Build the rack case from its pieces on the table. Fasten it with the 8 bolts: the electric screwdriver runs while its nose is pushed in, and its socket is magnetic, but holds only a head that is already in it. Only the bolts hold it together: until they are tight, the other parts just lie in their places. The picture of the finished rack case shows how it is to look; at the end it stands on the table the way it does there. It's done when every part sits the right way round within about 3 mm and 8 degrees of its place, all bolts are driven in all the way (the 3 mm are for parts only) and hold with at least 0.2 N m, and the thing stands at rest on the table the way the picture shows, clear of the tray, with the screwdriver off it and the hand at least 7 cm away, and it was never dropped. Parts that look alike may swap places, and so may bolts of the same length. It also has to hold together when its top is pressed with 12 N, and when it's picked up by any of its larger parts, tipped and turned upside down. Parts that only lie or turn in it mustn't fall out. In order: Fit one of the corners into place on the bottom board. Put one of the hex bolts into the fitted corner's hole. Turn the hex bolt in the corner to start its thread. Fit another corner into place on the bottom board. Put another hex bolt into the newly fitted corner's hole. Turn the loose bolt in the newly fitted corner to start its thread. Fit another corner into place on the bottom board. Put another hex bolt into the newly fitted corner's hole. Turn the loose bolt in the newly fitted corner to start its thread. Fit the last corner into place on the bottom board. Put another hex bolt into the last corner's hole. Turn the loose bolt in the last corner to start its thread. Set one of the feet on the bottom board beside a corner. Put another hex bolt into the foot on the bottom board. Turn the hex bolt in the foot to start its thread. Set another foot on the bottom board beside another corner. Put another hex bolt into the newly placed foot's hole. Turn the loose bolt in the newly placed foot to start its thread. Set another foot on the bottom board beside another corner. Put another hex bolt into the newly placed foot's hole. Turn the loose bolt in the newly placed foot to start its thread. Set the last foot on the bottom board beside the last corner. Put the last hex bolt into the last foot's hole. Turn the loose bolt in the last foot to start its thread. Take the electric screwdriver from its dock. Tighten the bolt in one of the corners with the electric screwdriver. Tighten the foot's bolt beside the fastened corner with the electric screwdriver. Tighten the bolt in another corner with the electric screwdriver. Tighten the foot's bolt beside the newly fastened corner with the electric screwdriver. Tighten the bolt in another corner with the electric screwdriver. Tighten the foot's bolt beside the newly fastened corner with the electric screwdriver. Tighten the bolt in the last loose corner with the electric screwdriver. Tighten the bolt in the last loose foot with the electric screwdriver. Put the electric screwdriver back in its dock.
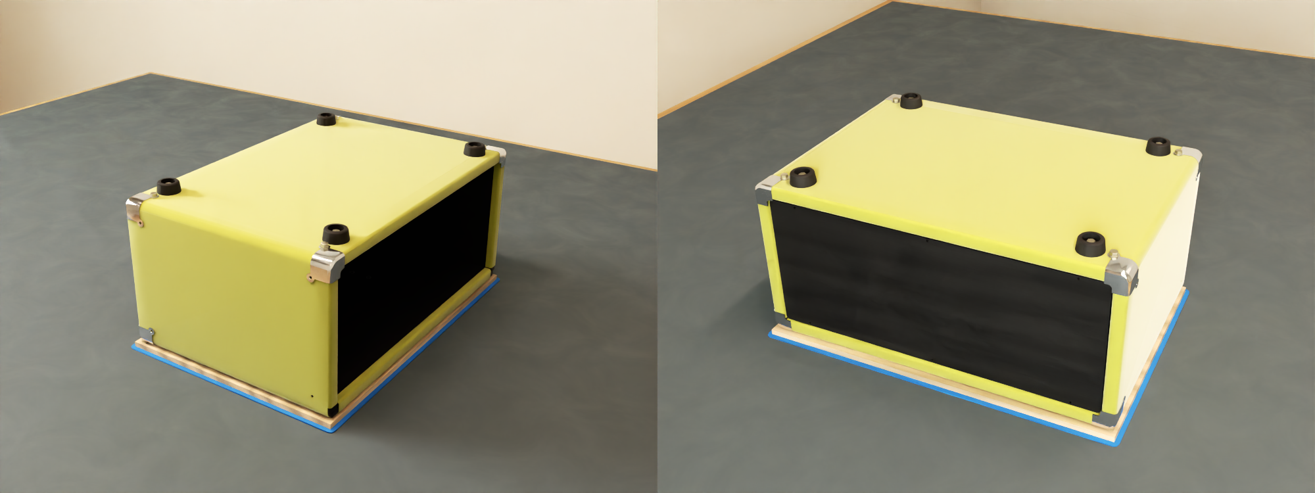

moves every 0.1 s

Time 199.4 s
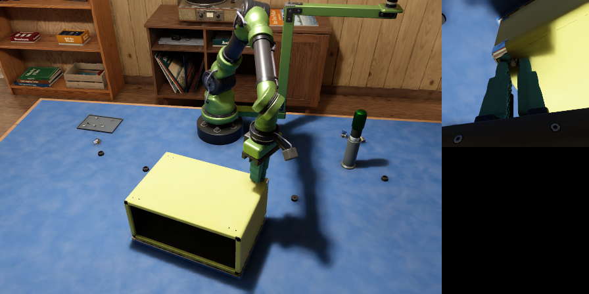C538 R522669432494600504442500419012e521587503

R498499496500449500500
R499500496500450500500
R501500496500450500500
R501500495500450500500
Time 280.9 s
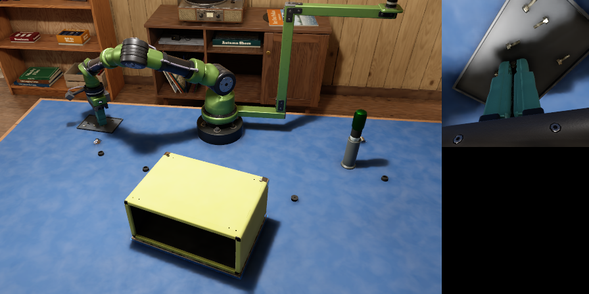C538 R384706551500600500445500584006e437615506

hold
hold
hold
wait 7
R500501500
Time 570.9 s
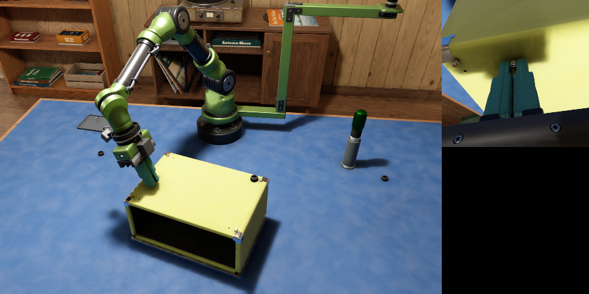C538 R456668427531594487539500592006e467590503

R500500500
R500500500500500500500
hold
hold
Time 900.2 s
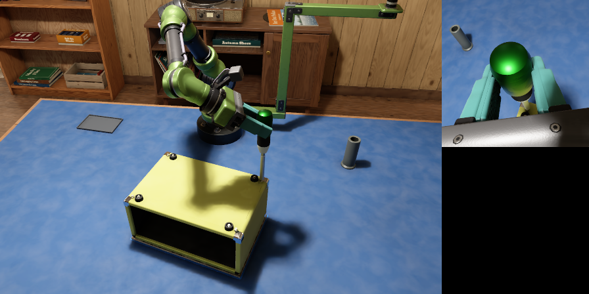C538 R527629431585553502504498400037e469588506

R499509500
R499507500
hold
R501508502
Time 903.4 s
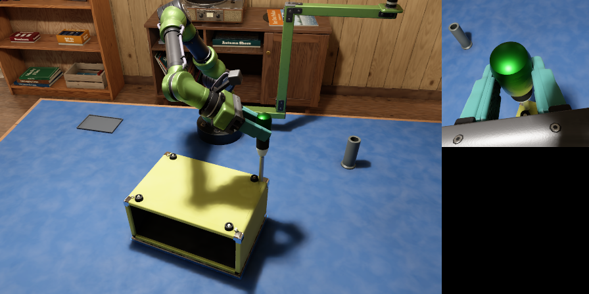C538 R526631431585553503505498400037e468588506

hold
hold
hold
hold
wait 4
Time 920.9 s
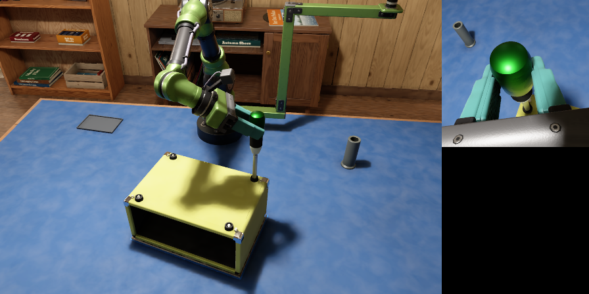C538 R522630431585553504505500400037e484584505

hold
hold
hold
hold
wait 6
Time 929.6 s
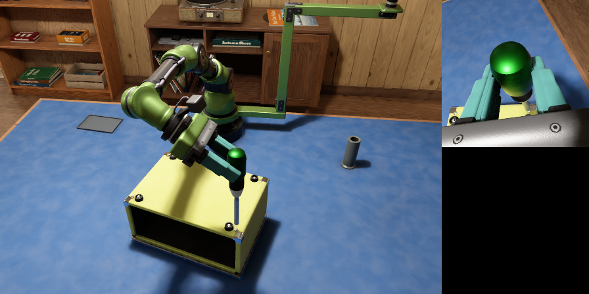C538 R509625389581552475470500405037e479606478

R499505499
R499504500
R499502501
hold
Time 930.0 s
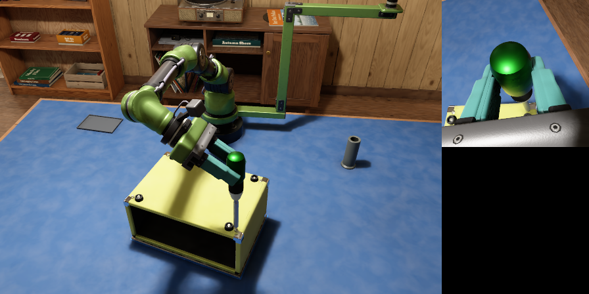C538 R509627389582552475470500404037e479606479

hold
hold
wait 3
R500501499
R501503499
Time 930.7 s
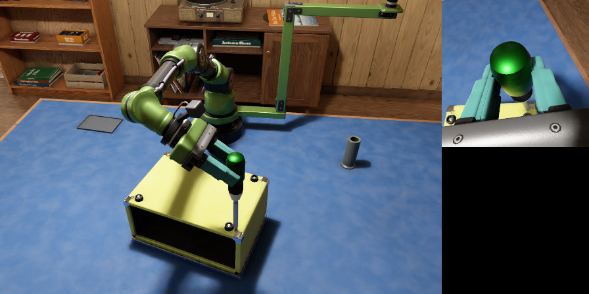C538 R509627389581552475470500404037e479606478

R501505500
R500507500
R499508500
R500510500
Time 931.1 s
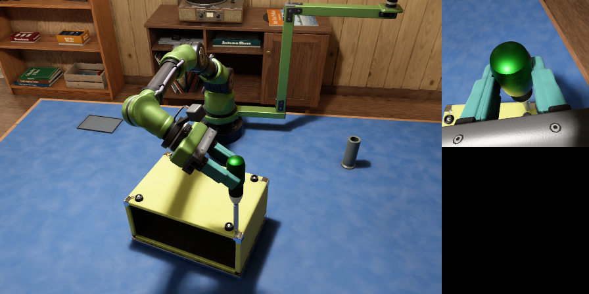C538 R509630389582552475470500404037e479606479

R500510500
R500509500
R499508500
hold
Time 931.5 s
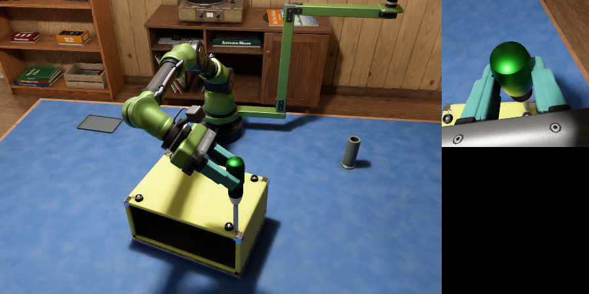C538 R509630389582551475470500404037e479605479

R499509500
R500509499
hold
R500510499
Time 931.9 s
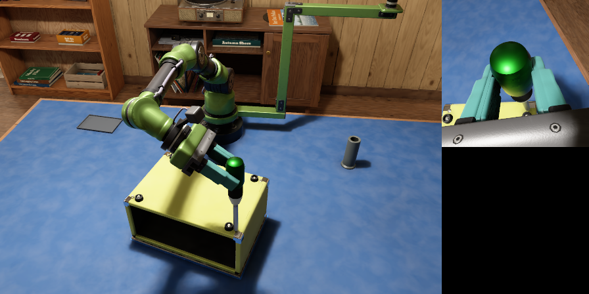C538 R509631389582551475471500404037e479605479

R500510499
R501510499
hold
hold
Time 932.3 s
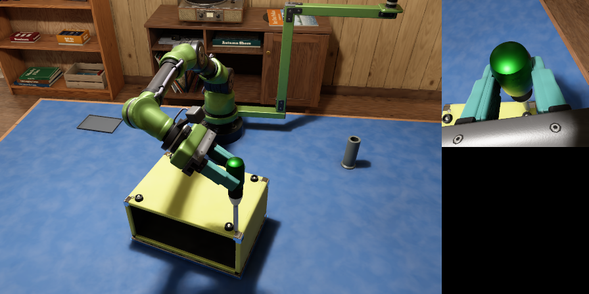C538 R509631389582552475470500404037e479605479

R501510500
R500510500
hold
hold
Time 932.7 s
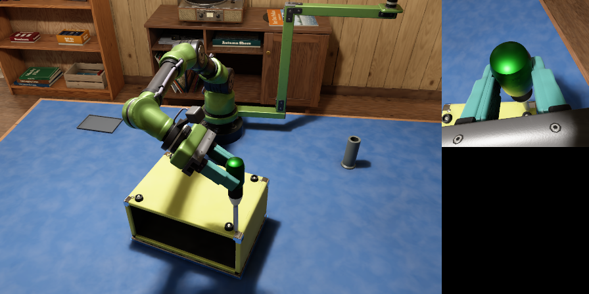C538 R509631389582551474470499404037e479605480

hold
R500510499
hold
hold
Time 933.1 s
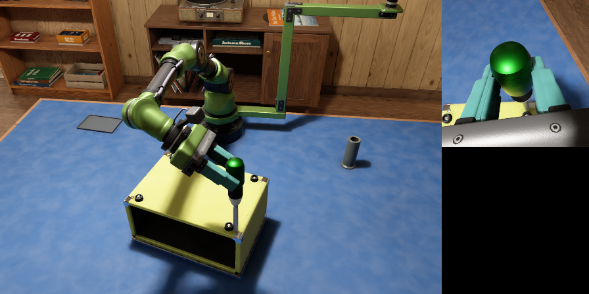C538 R509631389582551474471500404037e479605480

hold
hold
hold
hold
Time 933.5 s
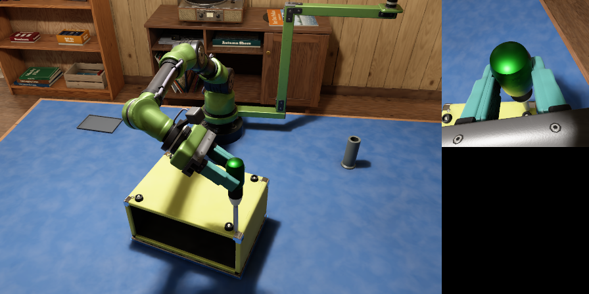C538 R509631389582551475471500404037e479605480

R500510499
hold
hold
hold
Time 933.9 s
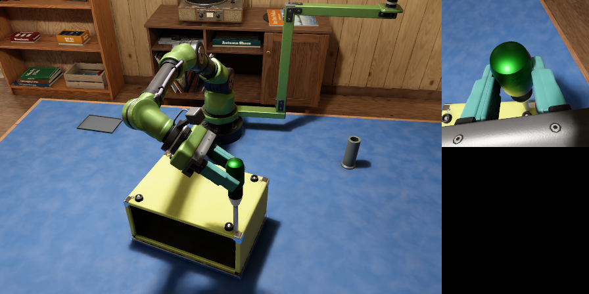C538 R509631389582551475471500404037e479605479

hold
hold
hold
R500509499501501501500
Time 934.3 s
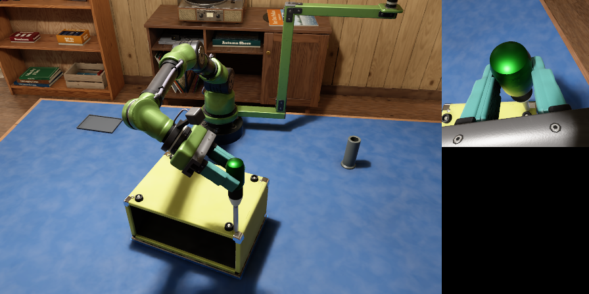C538 R509631389582551475471500404037e479605479

hold
hold
hold
hold
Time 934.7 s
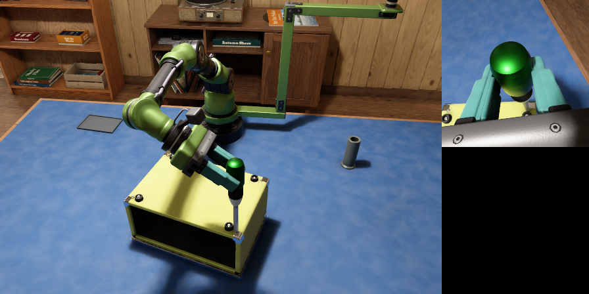C538 R509631389582551474470500404037e479605480

hold
hold
hold
hold
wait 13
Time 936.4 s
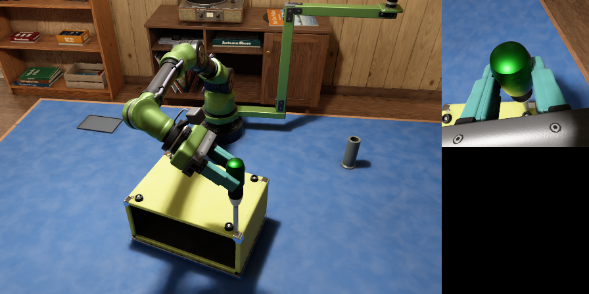C538 R509631389582552474470500405037e479605480

hold
hold
hold
hold
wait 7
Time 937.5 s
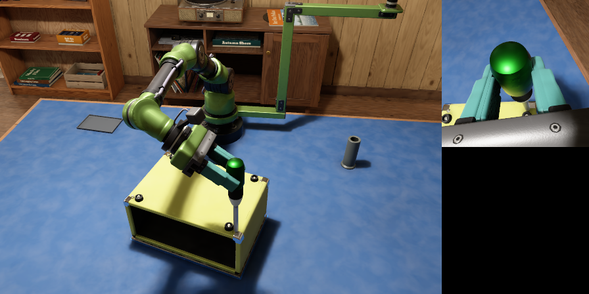C538 R509631389582551474470500405037e479605480

hold
hold
hold
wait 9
R500507499
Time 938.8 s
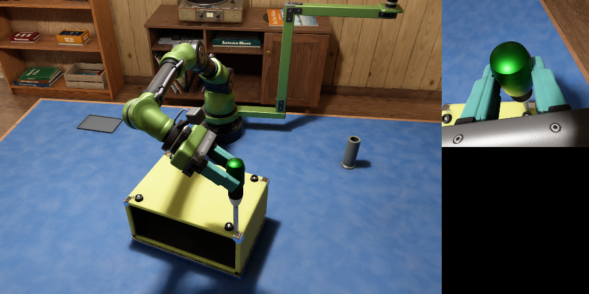C538 R509631389582552474470500405037e479605480

R501503498
R501499498
R501496499
R499492500
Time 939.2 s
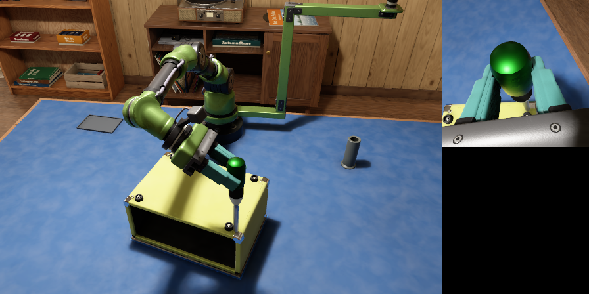C538 R509630389581553475470501405037e479606479

R498485501
R495483503
R493489504
R492494504
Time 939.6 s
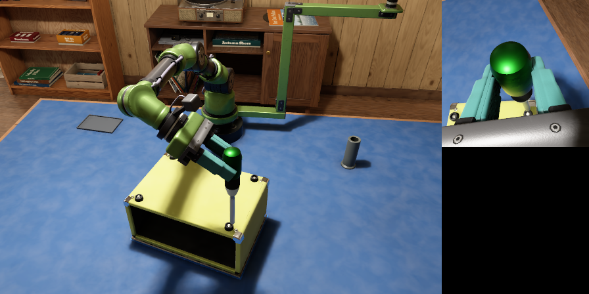C538 R507625390581553475470500405037e479606479

R493497503
R496498502
hold
hold
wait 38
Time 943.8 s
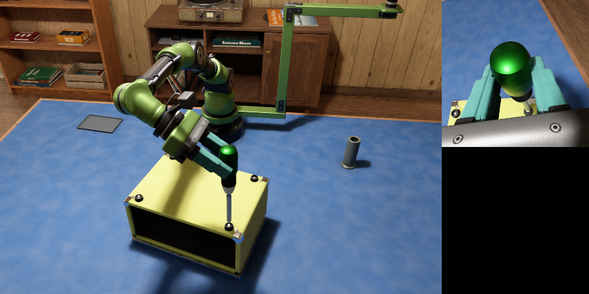C538 R505624390581552475470500405037e478605480

R500501500
R500504500
R500505501
R499504501
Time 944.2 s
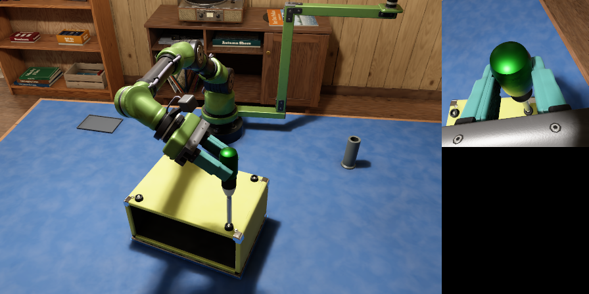C538 R505626391581552475470500405037e478605480

R499502500
hold
R500500500
hold
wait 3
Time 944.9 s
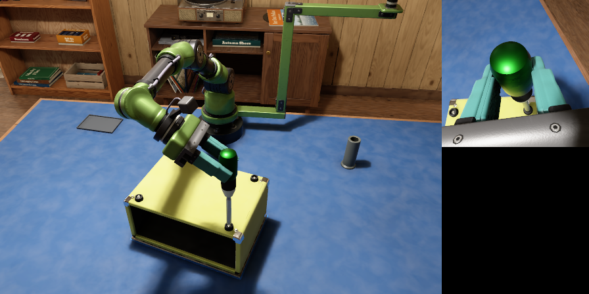C538 R505627391581552475470500405037e478605480

R500501500
R500504500
R500506500
R500507500
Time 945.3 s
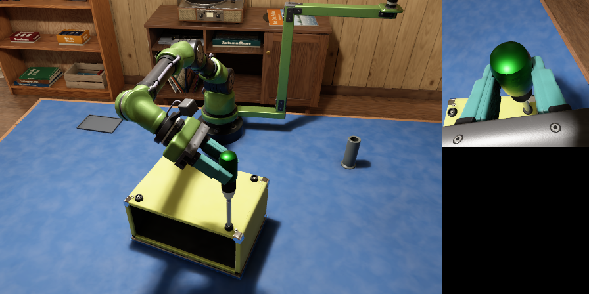C538 R505628391581552475470500405037e478604480

R500509500
R500510500
R500509500
R500508500
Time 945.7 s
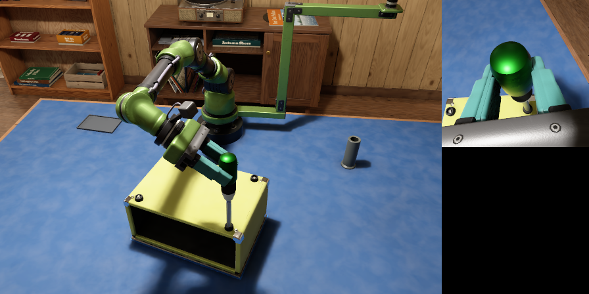C538 R505630391581552474470499405037e478604481

hold
R499509500
hold
R499509499
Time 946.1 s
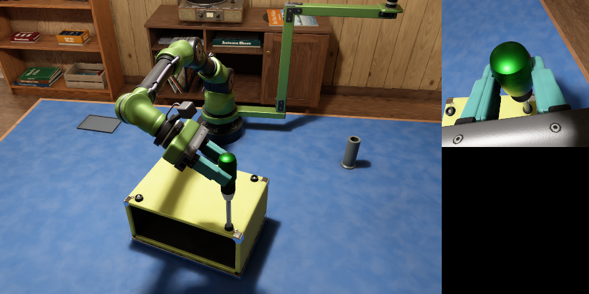C538 R505630391582551474470499405037e477604481

hold
R500510498
hold
R501510499
